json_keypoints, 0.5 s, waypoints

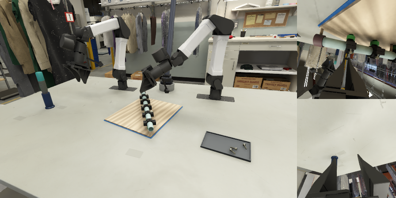R 312 -402 127, 40 -12 -91, 31 95 0, 61. L 246 -68 74, 43 -76 -49, 87 49 -1, 8. Camera 971 268 381, -84 -35 -41, -37 93 -4
{"right": {"points": [264.7, -387.3, 236.0, 299.7, -441.0, 126.7, 324.6, -363.5, 126.9]}, "left": {"points": [194.2, 22.9, 132.6, 257.9, -61.5, 74.2, 233.5, -75.4, 74.4]}}

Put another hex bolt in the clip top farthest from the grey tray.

{"right": {"points": [264.9, -387.2, 235.9, 299.8, -441.1, 126.7, 324.7, -363.6, 126.7]}, "left": {"points": [194.1, 22.1, 127.0, 254.3, -64.3, 68.5, 236.9, -74.2, 68.7]}}
